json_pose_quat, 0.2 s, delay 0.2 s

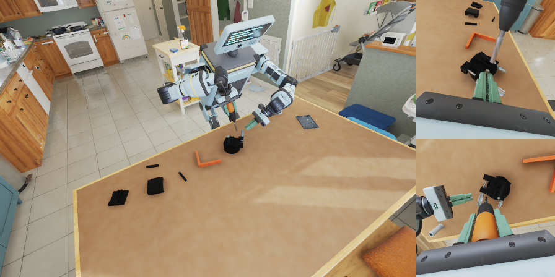R 471 -254 1020, 6 21 -98, -17 -96 -22, 36. L 505 -168 889, -22 -82 -53, -97 26 0, 3. Base. Camera 1269 -785 1617, -71 33 -63, 49 86 -11
{"right": {"position": [0.471, -0.254, 1.020], "rotation": [0.108, -0.990, 0.089, -0.020], "gripper": 0.036}, "left": {"position": [0.505, -0.168, 0.889], "rotation": [0.383, 0.533, -0.694, 0.294], "gripper": 0.003}, "base": [0.000, 0.000, 0.000]}

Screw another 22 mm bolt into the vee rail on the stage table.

{"right": {"position": [0.487, -0.249, 1.044], "rotation": [0.175, -0.973, -0.130, -0.075], "gripper": 0.026}, "left": {"gripper": 0.000}}
